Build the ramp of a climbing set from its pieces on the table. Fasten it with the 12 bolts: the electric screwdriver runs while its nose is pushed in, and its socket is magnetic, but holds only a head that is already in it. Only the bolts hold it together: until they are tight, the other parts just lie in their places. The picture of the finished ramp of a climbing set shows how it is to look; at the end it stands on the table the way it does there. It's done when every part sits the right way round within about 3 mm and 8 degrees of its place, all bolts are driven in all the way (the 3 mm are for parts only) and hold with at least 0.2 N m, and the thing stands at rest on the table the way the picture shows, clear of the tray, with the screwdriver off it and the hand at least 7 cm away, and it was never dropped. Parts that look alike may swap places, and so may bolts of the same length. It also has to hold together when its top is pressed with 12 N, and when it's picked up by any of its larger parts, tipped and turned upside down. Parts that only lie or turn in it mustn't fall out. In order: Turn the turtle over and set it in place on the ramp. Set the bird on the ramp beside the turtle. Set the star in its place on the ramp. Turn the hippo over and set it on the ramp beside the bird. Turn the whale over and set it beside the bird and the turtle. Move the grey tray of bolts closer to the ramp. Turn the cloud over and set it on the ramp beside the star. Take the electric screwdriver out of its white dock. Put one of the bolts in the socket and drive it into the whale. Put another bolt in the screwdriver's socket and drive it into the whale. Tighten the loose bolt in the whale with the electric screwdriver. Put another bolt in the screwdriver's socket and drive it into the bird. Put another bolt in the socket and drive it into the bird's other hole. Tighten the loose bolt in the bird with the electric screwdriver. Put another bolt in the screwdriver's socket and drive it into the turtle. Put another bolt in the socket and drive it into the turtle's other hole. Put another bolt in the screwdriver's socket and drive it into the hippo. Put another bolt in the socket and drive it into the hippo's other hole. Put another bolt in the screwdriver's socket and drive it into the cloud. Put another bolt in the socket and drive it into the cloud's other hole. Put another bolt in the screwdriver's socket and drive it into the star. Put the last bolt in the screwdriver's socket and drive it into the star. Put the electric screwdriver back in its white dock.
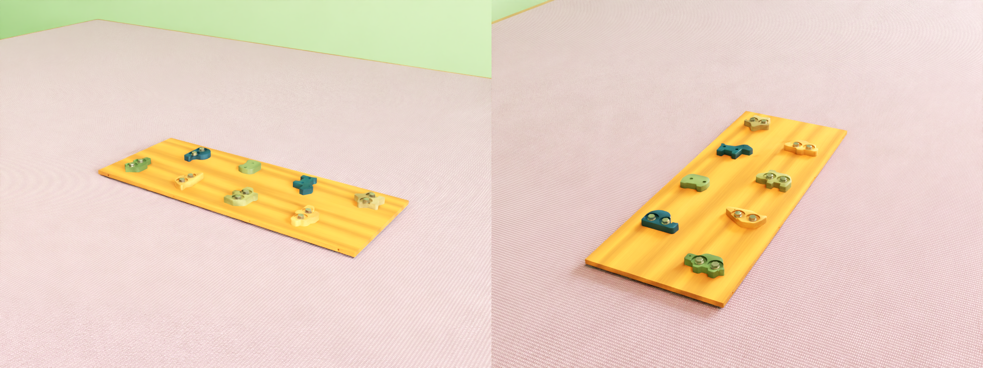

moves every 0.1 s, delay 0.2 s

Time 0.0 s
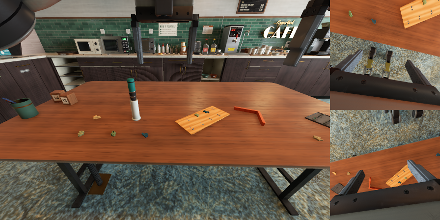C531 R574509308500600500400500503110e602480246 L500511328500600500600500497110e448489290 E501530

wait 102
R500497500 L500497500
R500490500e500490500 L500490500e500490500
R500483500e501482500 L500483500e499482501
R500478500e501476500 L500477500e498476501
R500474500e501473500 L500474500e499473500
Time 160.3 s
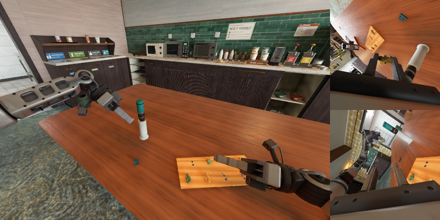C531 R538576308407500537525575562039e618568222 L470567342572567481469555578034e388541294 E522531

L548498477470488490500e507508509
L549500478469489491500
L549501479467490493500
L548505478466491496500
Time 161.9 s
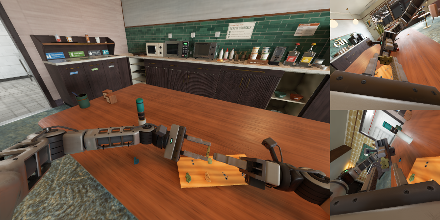C531 R538575308407500537525575562039e618568222 L534573311593500463472567431034e415565310 E522531

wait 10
R499500500
R495500502500500501500
R490500503
R489500504500500501500
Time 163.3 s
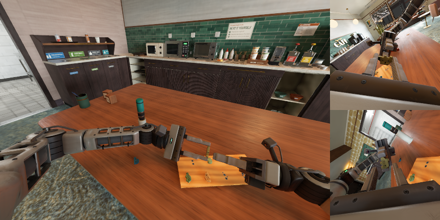C531 R537575309407500537525575562039e618568222 L534573311593500463472567431034e414565310 E522531

R490499503
R493500502
R496500502
hold
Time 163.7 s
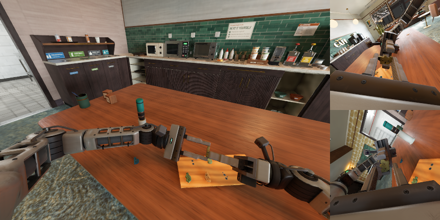C531 R533575310407498537523575562039e617570225 L534573311593500463472567431034e414565310 E522531

R500500500500500500461
hold
hold
hold
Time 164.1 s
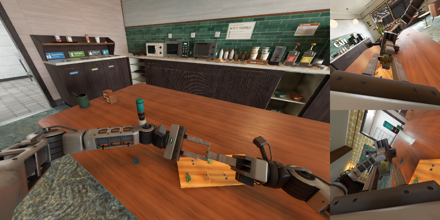C531 R532575310407498537524575562023e616570226 L534573311593500463472567431034e415565310 E522531

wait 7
Re492515496
hold
hold
hold
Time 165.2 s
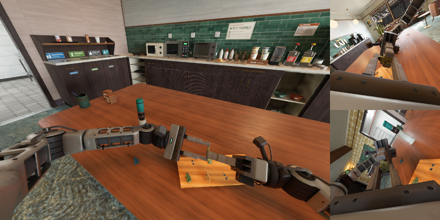C531 R532575310407499537524575562022e615573225 L534573311593500463473567431034e415565310 E522531

hold
hold
L500500500500500500515
hold
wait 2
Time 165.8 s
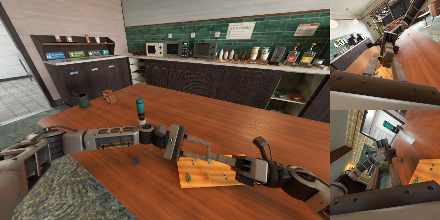C531 R532575310407498537523575562022e615574225 L534573311593500463472567431046e415565310 E522531

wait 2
L498500501
L489500505
L480500509
R504500498 L474501511501500500500
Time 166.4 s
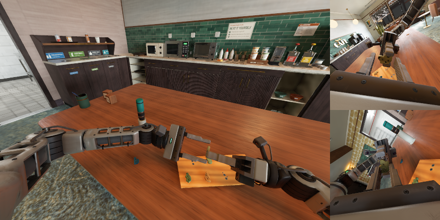C531 R532575310407498537523575562022e615574225 L533573311593500463472567431049e414565310 E522531

R509500497 L472504510504500502505
R516504495498500498500 L471510509517502507500
R520508495496500493500 L470514508531504511500
R517513497490500483500 L469518507536506513497
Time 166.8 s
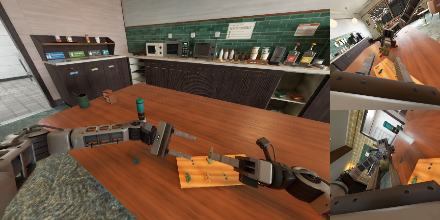C531 R535575309407499537524575561022e615574223 L522575316593505463470571436054e407562307 E522531

R512519500483500473500 L469520507536509514500
R511522502480502468500 L469521508536512515500
R513523502480503467500 L468521508535515515500
R514523502480504466500 L467519508532518516500
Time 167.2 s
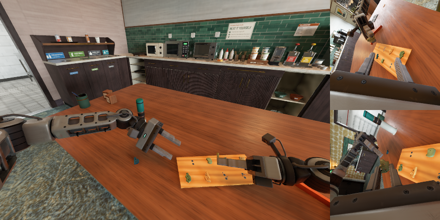C531 R542582308412533534547575547022e621561224 L508583319584543466450585484051e399551304 E522531

R515522503481505466500 L467517509531520517500
R516521503482506466500 L466517508529522518500
R516519502483507466500 L465517507527524518500
R516516502484507465500 L465516508524526519500
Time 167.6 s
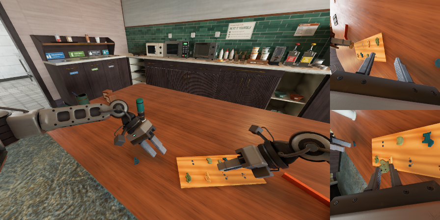C531 R548592309444580522582552524022e621544236 L493591323560576476435564540051e396545303 E522531

R515514501485507467500 L466515509521527521500
R512514501489505476500 L466514510519528522500
R508516501494503486500 L467513510516528522500
R504516500497501493500 L474512508511523518500
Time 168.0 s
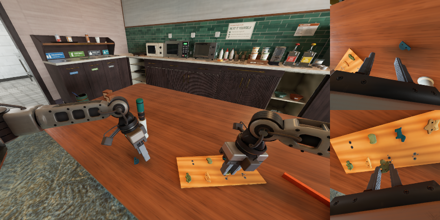C531 R555599310491600504599509507022e611534255 L478598327526596489447523582051e397543304 E522531

R500514500499500498500 L481513505506516513500
R499508500 L489515502503508507500
L496514501
R500501500 L499509500e501499501
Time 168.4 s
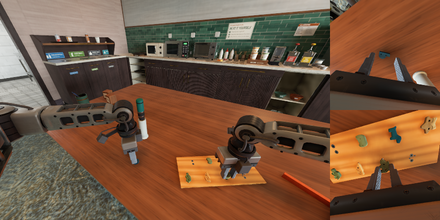C531 R557606310501600500600499505022e606535261 L467604330501600500472500596051e399543306 E522531

Re500497500
hold
hold
hold
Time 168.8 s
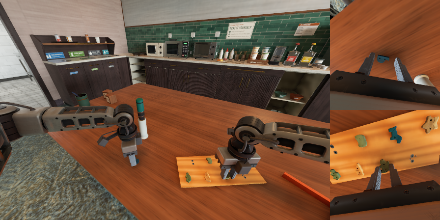C531 R557606310500600500600500505022e606535261 L466607330500600501473499596051e399543306 E522531

hold
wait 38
R500501500500501500500
R500503500500502500500
R500504500500502500500
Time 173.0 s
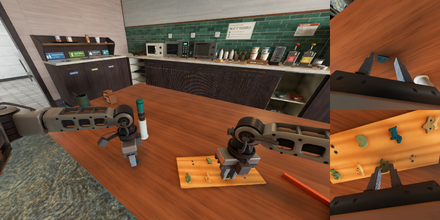C531 R557606310500600500600500505022e606535261 L466607330500600501472500596051e399543306 E522531

R500504500
hold
R500502500
hold
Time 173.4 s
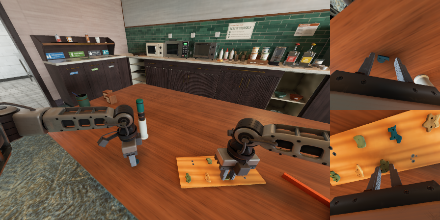C531 R557608310500600500600500502022e606535261 L466607330500600501472500596051e399543306 E522531

R500502500
R500502500
R500502500
hold
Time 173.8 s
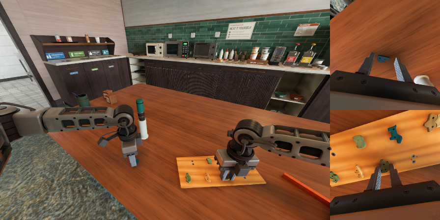C531 R557609310500600500600500502022e606536261 L466607330500600501472500596051e399543306 E522531

R500501500
hold
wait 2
Re502515497
hold
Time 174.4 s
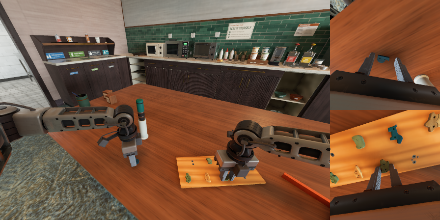C531 R557609310500600500600500502022e606536261 L466607330500600501472500596051e399543306 E522531

hold
L500500500
hold
hold
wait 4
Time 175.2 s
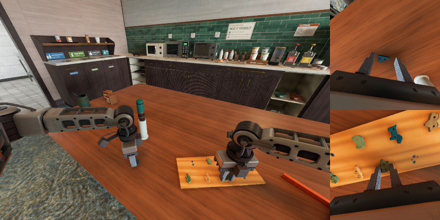C531 R557610310500600500600500502022e607540260 L467608330500600501472500596051e399543306 E522531

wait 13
R500500500
hold
hold
R500499500500500500515
R500499500500500500514
hold
hold
hold
hold
hold
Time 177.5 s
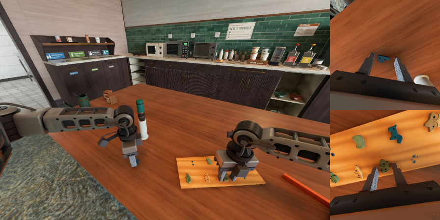C531 R557609310500600500600500502036e607540260 L467608330500600501472500596051e399543306 E522531

hold
hold
Re501511498
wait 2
R500500500
hold
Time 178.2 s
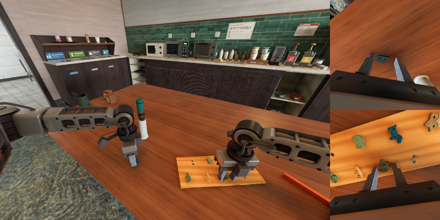C531 R557609310500600500600500502036e607542260 L466607330500600501472500596051e399543306 E522531

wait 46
L501501500500500500496
L503504499
L505507498500501500500
L504508498
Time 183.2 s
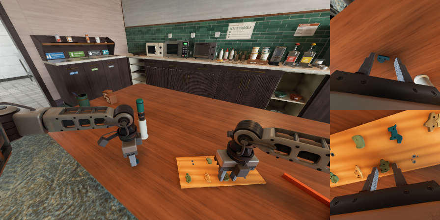C531 R557609310500600500600500502036e607542260 L467607330500600501472500596047e399543306 E522531

L502508499
L501506500
L501503500
hold
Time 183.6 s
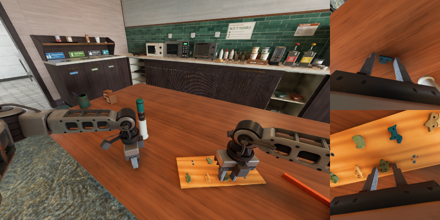C531 R557609310500600500600500502036e607542260 L468610329500600501473500596047e400544307 E522531

L500502500500500500460
L500502500500500500460
L500502501500500500469
hold
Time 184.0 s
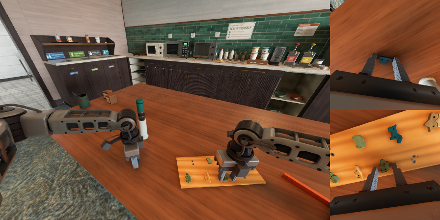C531 R557609310500600500600500502036e607542260 L468611329500600500473500596032e401545307 E522531

hold
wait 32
R500497500 L500499500500499499500
R499491500501500502500 L500492500
R497484501504497509500 L505485498497494495500
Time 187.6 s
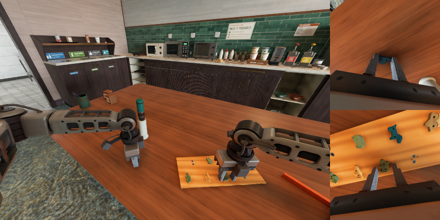C531 R557609310500600500600500502036e607542260 L468611329500600500473500596032e401545307 E522531

R493478501509493520500 L517480495493485487500
R489476500514490529504 L528479492489479481500
R487477500517488533500 L537481490485475479500
R488478500519488534497 L543482489481474478500e499500499
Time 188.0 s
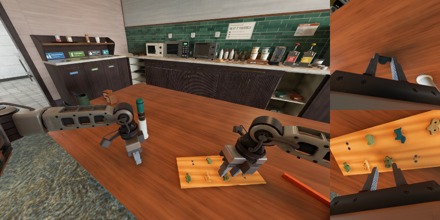C531 R554601310479597509597520511036e612542254 L473604328514599494459511591032e399543306 E522531

R489476500521490534500 L545481488479474478500
R489474500522491533500 L545480487477475479500
R489473499523492532500 L545481487474477480500
R490472498525494532500 L544480487471480480500
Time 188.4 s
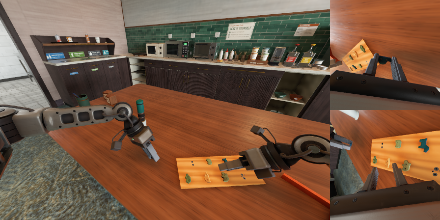C531 R549591310432568527573557538037e621551234 L492596323550584480439551560032e398545305 E522531

R491473498525496532500 L543479487470482481500
R492476499522498528500 L542478489468484483500
R490481501516499520500 L542478489466487483500
R487487502509499511500 L541478490466489483500
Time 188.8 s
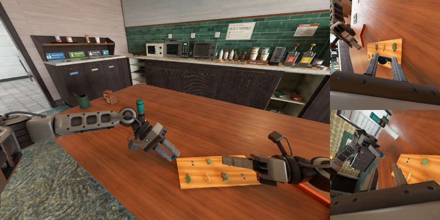C531 R545579310409518537539564566037e620565222 L512587317579553468447584510032e401550307 E522531

R484494503503499505500 L539478490466492484500
R487499503 L533481491470495487500
R493500502500500500500 L523486493478498491500
L513492495487499494500
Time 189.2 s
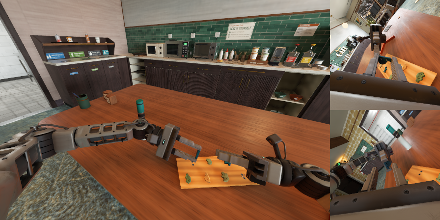C531 R540574311407500537529561574037e615575222 L529578312592513463470586458032e410562309 E522531

L505497498
L501499500499500499500
L500500500
hold
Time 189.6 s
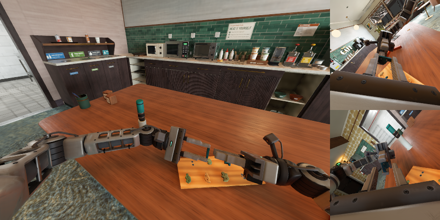C531 R539574311407500537530561574037e614575223 L534575311593500463477579443032e415569308 E522531

hold
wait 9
R497501501
R493501503500499499500
R491501504500498499500
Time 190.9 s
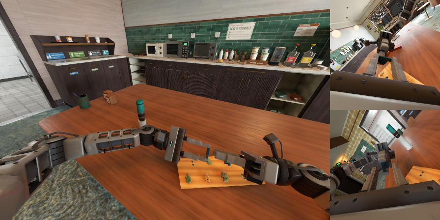C531 R539574311407500537529561574037e614575223 L534575311593500463477579443032e415570308 E522531

R491501504
R493500503
R496500502
R498500501
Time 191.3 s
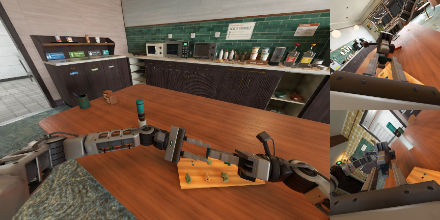C531 R535575313406501535529561574037e613576226 L534575311593500463477579443032e415570308 E522531

R499500500500500500463
hold
R500500500
hold
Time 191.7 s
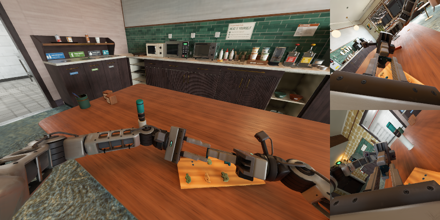C531 R534575313406501535529561574020e613576227 L534575311593500463477579443032e415570308 E522531

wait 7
Re494510499
hold
hold
hold
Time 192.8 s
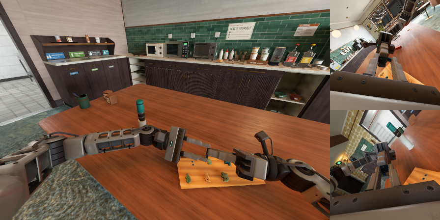C531 R534575313406501535529561574020e612577227 L534575311593500463477579443032e415570308 E522531

L500500500500500500514
hold
hold
L500500500
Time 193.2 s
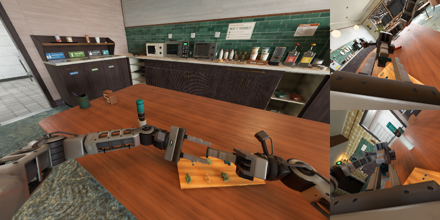C531 R534574313406501535529561574020e611578226 L534575311593500463477579443046e415569308 E522531

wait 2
L495500502
L486500506
R504500499 L477499509
R510500496 L471499511501500500500
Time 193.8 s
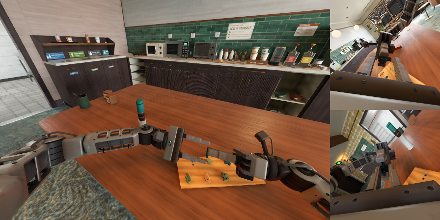C531 R534574313406501535529561574020e611578226 L533574312593500463477579443046e414569308 E522531

R512504497496500495500 L469499510510501502500
R507512501488500486500 L468501509524502507500
R500519507482501477500 L467501509534504510500
R493524512478503471500 L466500509537507511500
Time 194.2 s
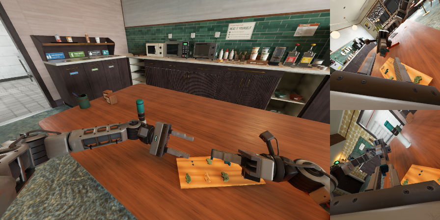C531 R538576312407508535532563571020e613576225 L520574316593507463475585453046e406565305 E522531

R491526515476505468500 L465499510537510511500
R491525515476507466500 L465499510536513511500
R492525514477509466500 L465499510535516512500
R493524515478511465500 L465499511533518513500
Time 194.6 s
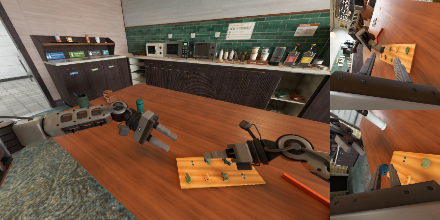C531 R534587317423558528563562547020e617559239 L504574320584543466458590508046e397552302 E522531

R495522514480512465500 L465498512531520514500
R496518513482513464500 L464498512530522514500
R496516511486511469500 L463498511528525515500e499487500
R496516508490508477500e453492529 L462497511525527516500
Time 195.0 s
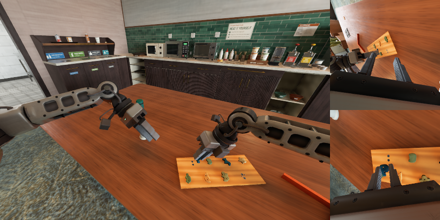C531 R532597324468594511594530518020e603542264 L489573325563573475453563562046e394545301 E522531

R497517505495505486500 L463496511523528517500e501492503
R497517503498502494500 L462496511520529518500
R498511501 L462495510518530519500
R500506500 L462496510515530519500
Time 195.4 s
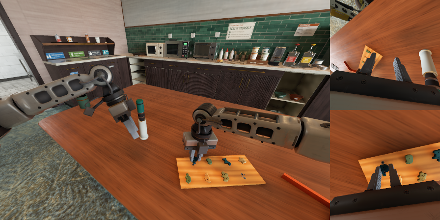C531 R530604327499600500600501505020e583537277 L472572330534593487476522594046e394540301 E522531

R500502500500500501500 L468497508511526517500
L478497506506518513500
L488498503503511508500
L495499501
